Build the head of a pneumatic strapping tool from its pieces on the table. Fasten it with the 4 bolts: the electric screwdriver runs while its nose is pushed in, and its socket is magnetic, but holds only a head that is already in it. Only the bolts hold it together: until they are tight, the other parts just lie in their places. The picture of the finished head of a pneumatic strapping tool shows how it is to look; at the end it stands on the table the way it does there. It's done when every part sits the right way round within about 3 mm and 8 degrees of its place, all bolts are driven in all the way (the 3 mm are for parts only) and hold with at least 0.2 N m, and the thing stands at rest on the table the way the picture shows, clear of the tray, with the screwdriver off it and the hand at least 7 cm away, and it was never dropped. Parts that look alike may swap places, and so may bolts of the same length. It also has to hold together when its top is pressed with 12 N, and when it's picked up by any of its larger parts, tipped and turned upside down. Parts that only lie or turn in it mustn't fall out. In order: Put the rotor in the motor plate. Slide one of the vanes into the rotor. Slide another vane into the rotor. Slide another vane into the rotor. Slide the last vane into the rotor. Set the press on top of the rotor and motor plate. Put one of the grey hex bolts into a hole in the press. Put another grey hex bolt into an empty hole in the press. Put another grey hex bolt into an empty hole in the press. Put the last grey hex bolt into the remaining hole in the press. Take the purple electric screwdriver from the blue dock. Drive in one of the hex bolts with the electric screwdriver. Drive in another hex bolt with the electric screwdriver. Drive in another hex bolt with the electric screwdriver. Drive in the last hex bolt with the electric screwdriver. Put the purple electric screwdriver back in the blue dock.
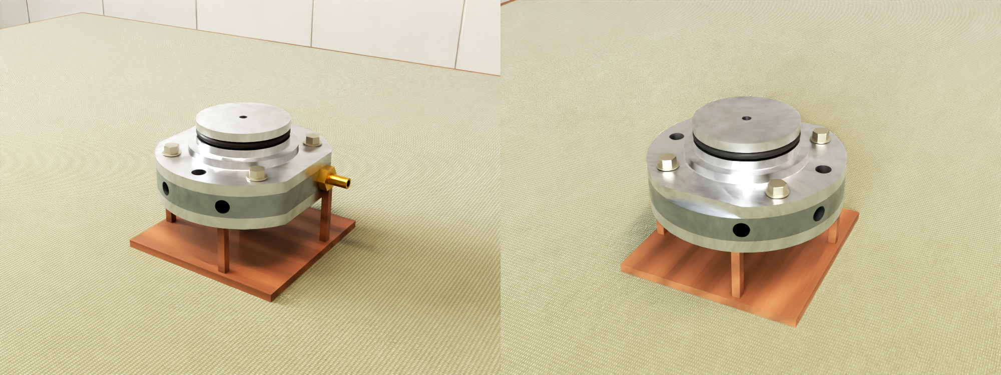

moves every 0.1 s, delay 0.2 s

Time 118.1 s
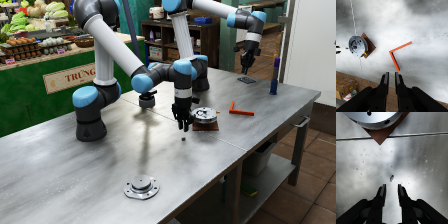C526 R509654519499600500571501430026 L596616598475594476567534566013

R503508503500465500500
R503508503500463500500
R504507502500462500500
R504507502500462500500
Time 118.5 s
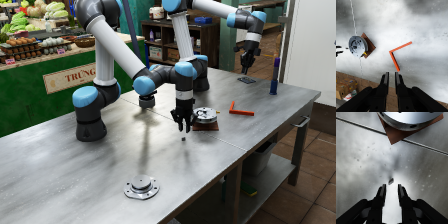C526 R510657520499600500596501471026 L596616598475594476567534566013

R503507502500462500500
R503507502500462500500
R503507502500464500500
R503507502500470500500
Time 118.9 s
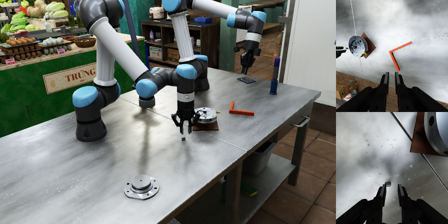C526 R512660521499600500596501527026 L596616598475594476567534566013

R502506501500478500500
R501506501500486500500
R500505501501492500500
R500505501
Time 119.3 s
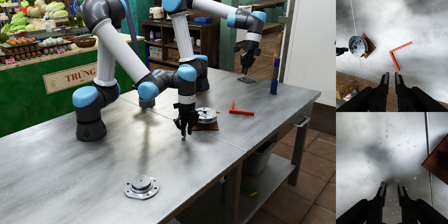C526 R513663521499600500582501557026 L596616598475594476567534566013

R500504500
hold
R500504500500500499500
hold
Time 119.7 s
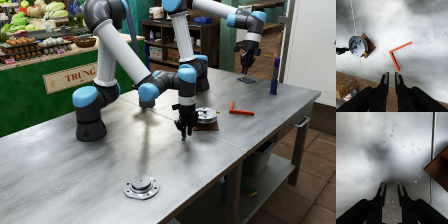C526 R513664522498600500579501561026 L596616598475594476567534566013

hold
hold
hold
hold
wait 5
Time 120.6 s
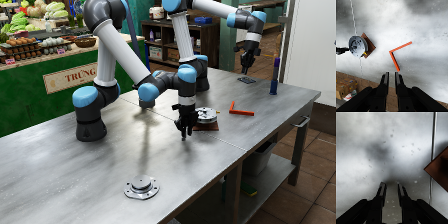C526 R513664522499600500579501561026 L596616598475594476567535566013

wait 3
R500503500
R500497500
R499488500
R499476501
R498468504
R497469505
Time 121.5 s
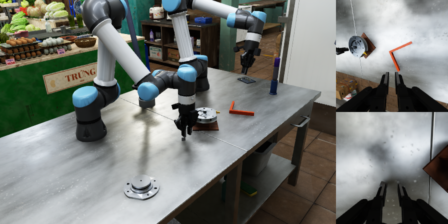C526 R512660522499600500579501561026 L596616598475594476567535566013

R497476504
R498491503
R499506502
R499512501
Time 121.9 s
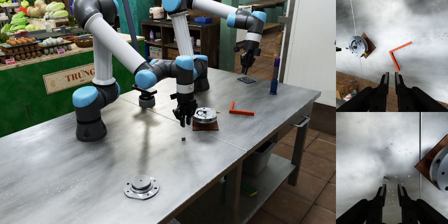C526 R511649524500600500579500561026 L596616598475594476567535566013

R499510501
R500506501
R501504500
R500502500
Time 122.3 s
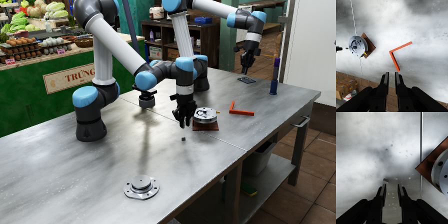C526 R511653524499600500579500561026 L596616598475594476567534566013

hold
R500500500
hold
hold
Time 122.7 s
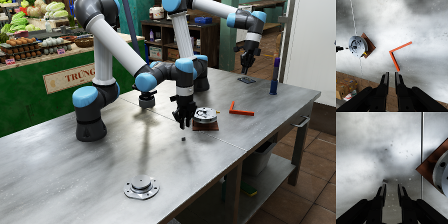C526 R511654524499600500579500561026 L596616598475594476567534566013

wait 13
R500500500500499500503 L500500501
R499502498500494500503 L503502507
R498503496500486500494 L507504516501500499500
R498504495500476500500 L513508528
R498504494500469500500 L518511536502500498504
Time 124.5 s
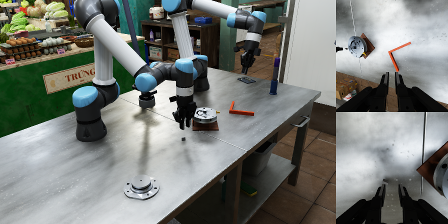C526 R511654523499600500573500569021 L597617602476594476567534566013

R497505494500465500500 L520513542503500497500
R497504495499464500495 L520512544503500497500
R497505495499464500500 L520512545503500497500
R498505495500465500500 L521512545504500496500
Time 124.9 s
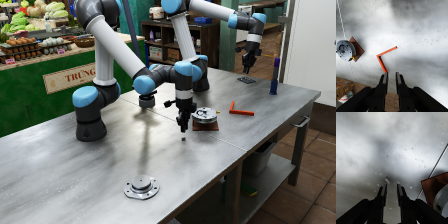C526 R510656521499600500524500597017 L606622621479595479568530567017

R499505496500470500500 L522512546505500496500
R499505497500477500500 L521513547505500496500
R499505498500485500500 L520513547505500496500
R499505499500491500503 L520513547505500496500
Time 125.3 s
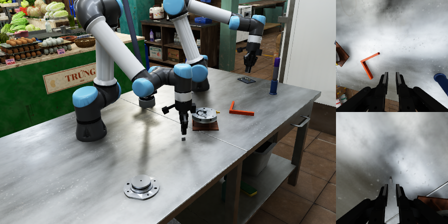C526 R509658519499600500486500599017 L614627639483597483569524568017

R499504500500496500503 L521513548505500495500
R499504500499499500495 L521512547505500495504
L521512547505500496500
R500501500500500500500 L521513548505500496497
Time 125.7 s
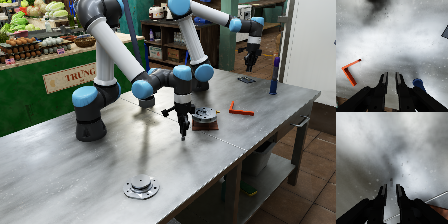C526 R509660519499600500478500597017 L622633659489599488570516569022

L522513548504500496500
L523512546504500496500
L523512547505500496500
L522511545504500496500
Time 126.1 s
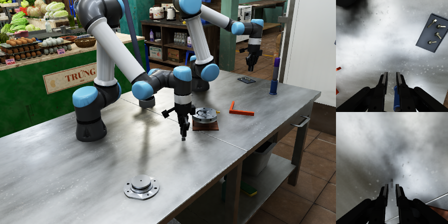C526 R509661519499600500478500597016 L631638680494600493571509570019

L521513544504500496500
L519515541504500497500
L514517530503500498500
L510520520502500498500
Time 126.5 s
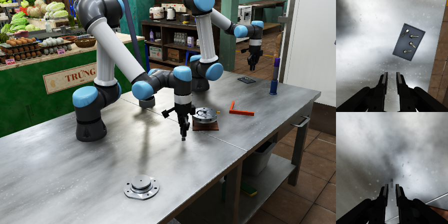C526 R509661519499600500478500597016 L639644699498600498571503570019

L505517510
L502513504
L501508501
L500505500
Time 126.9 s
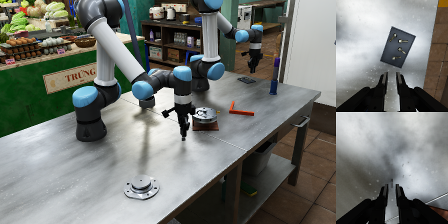C526 R509661519499600500478500597016 L641651705499600499571501570019

L500502500
hold
hold
hold
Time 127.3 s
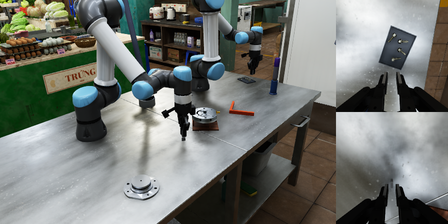C526 R509661519499600500478500597016 L641652705500600500571500570019

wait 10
R500501500
R500503500
R500505500
R500506500
R500506500
R500505500
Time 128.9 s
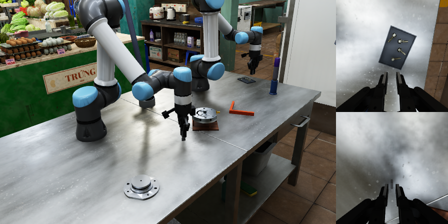C526 R509662519499600500478500597016 L641652705500600500571500570019

R500505500
R500505500
R500506500
R500505500
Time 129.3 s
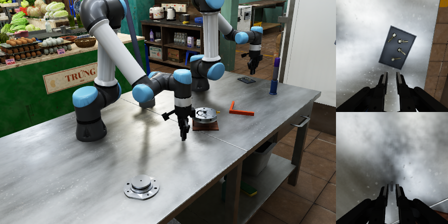C526 R509665519499600500478500597016 L641652705500600500571500570019

R500505500
R499506500
R499506500
R500505500
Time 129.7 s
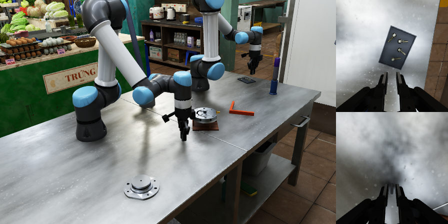C526 R509667519499600500478500597016 L641652705500600500571500570019

R500500500
hold
hold
hold
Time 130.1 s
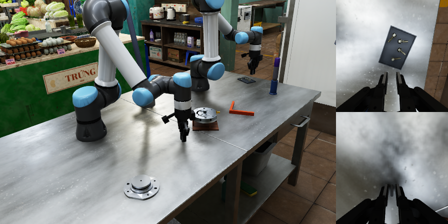C526 R508667519499600500478500597016 L641652705500600500571500570019

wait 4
R500496500
R500492500
R500492500
R500496501
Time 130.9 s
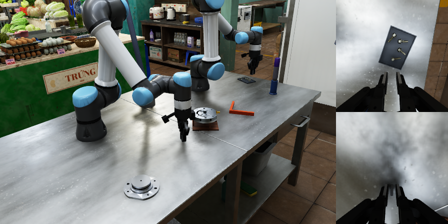C526 R508666519499600500478500597016 L641652705500600500571500570019

hold
R500499500
R500500499500500500484
hold
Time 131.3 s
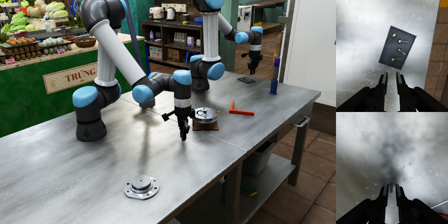C526 R508665519499600500478500597015 L641652705500600500571500570019

R500500500
hold
hold
hold
hold
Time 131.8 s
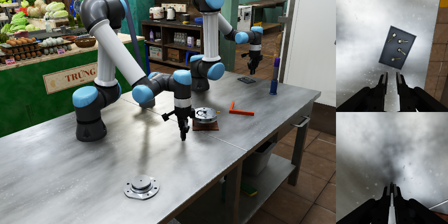C526 R508665519499600500478500597004 L641652705500600500571500570019

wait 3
R500499500
R501493501
R502484502
R504476506500504500500
R508471510500509500500
R512466517500515501500
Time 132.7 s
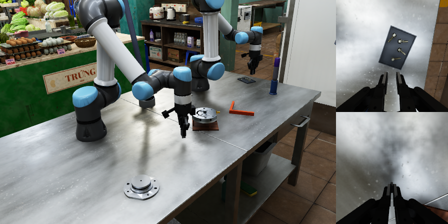C526 R510657521500600500482500598004 L641652705500600500571500570019

R515461522501519501500
R517458525501523500500
R518460526501525500500
R520464529501528500500
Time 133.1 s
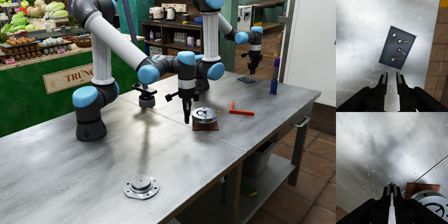C526 R515642529499600500507500600004 L641652705500600500571500570019

R521472531501528500500
R525484536501529500500
R527498539500528500500
R527510539500525500500
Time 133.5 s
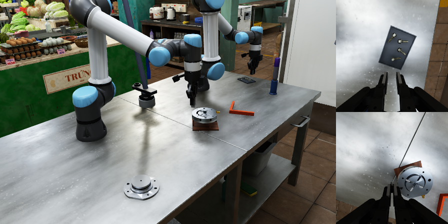C526 R524630543499600500547501588004 L641652705500600500571500570019

R524516536501520500500
R517519526501514500500
R511519515501509499500
R505516506501505499500
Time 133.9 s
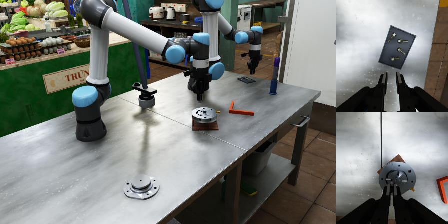C526 R533635558498600499572502570004 L641652705500600500571500570019

R501512502
R500507500500500499500
R500506500
hold
